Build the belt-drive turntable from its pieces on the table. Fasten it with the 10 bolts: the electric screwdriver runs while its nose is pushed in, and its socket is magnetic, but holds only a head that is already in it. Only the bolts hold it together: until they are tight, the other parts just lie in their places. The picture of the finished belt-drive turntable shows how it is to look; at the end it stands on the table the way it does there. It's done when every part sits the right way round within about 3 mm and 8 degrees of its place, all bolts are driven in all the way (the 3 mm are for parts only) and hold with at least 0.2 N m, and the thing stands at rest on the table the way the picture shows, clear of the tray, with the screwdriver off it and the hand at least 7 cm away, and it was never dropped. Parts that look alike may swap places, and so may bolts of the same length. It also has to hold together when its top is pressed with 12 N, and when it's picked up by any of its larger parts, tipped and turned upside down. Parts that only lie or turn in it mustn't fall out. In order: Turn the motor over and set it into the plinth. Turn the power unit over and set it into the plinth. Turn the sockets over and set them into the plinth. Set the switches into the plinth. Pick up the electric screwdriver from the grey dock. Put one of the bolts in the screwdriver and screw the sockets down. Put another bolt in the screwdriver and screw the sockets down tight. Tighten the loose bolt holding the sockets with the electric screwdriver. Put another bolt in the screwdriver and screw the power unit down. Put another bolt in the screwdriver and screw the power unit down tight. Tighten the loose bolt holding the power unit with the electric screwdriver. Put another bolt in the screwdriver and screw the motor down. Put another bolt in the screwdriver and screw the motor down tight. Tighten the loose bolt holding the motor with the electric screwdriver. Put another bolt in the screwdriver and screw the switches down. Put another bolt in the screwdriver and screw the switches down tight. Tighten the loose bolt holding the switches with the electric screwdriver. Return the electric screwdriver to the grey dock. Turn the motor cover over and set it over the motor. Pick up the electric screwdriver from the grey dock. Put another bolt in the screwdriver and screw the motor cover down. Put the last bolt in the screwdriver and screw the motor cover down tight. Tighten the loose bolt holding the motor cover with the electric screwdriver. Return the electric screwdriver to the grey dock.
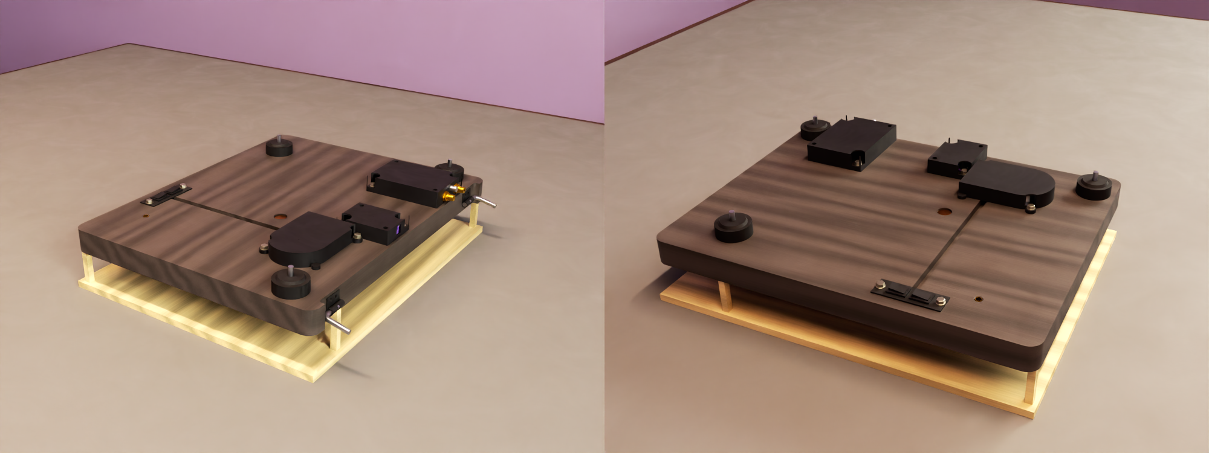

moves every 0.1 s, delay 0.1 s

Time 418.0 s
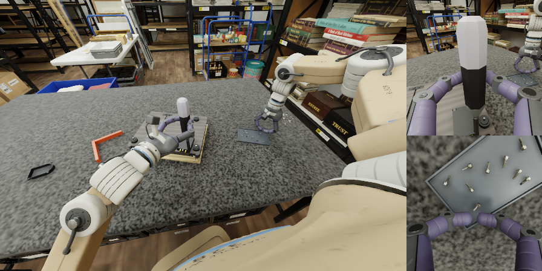C546 R573622371492600497434496575005t500489630i500511630e593532326 L483572334543512589590496457025t500521645i500479646e425602236 E471546

L500477498
L499485499
hold
L499497498
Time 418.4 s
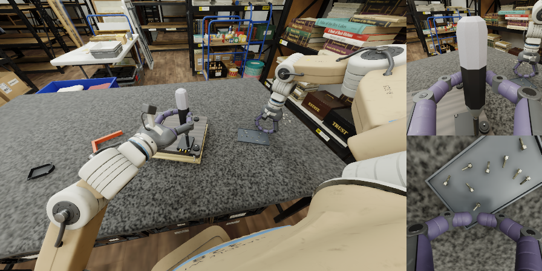C546 R573622370492600497434496575005t500489630i500511630e593532326 L483565334543512589590496457025t500521645i500479646e426600240 E471546

L500497498
hold
hold
hold
hold
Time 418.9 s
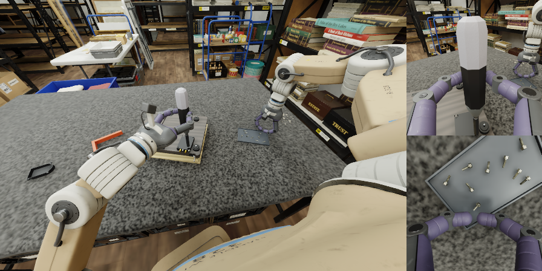C546 R573622370492600497434496575005t500489630i500511630e593532326 L483565334543512589590496457025t500521645i500479646e426599240 E471546

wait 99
R500498498500501500500
R499498498503514499500
R499497498507531499500
R499497497508539499500
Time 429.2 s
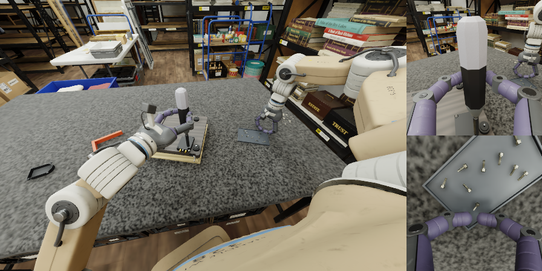C546 R572622370493600502446495584005t500489630i500511630e595532325 L483565334543512589590496457025t500521645i500479646e426599240 E471546

R498497497508539499500
R498497498506526499500
R499498499502511500500
hold
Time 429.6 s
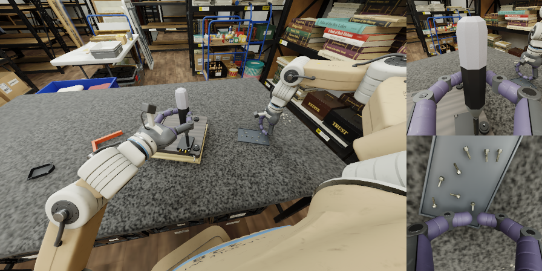C546 R571622371498599514489486598005t500489630i500511630e601535321 L483565334543512589590496457025t500521645i500479646e426599240 E471546

hold
hold
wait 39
R500498498500499500500
R500498498498485500500
